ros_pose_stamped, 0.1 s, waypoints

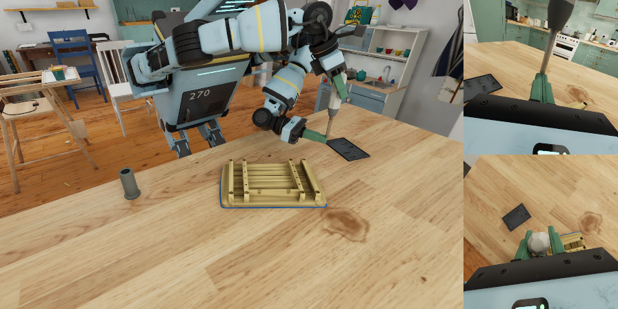R 636 131 278, 31 39 -86, 78 -63 0, 30. L 621 120 123, 91 41 -8, 41 -91 -1, 0. Base. Camera 1020 -490 506, -70 46 -55, 56 83 -1
right_pose: {position: {x: 0.6361, y: 0.1310, z: 0.2782}, orientation: {x: -0.871, y: -0.417, z: -0.234, w: 0.114}}
right_gripper: {position: 0.0302}
left_pose: {position: {x: 0.6207, y: 0.1197, z: 0.1233}, orientation: {x: -0.720, y: -0.153, z: -0.661, w: 0.144}}
left_gripper: {position: 0.0000}
base: {forward: 0.0000, left: 0.0000, turn_left: 0.000}

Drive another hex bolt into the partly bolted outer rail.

right_pose: {position: {x: 0.6359, y: 0.1313, z: 0.2814}, orientation: {x: -0.871, y: -0.417, z: -0.234, w: 0.113}}
right_gripper: {position: 0.0000}
left_pose: {position: {x: 0.6198, y: 0.1201, z: 0.1252}, orientation: {x: -0.717, y: -0.152, z: -0.664, w: 0.145}}
base: {forward: 0.0000, left: 0.0001, turn_left: 0.000}
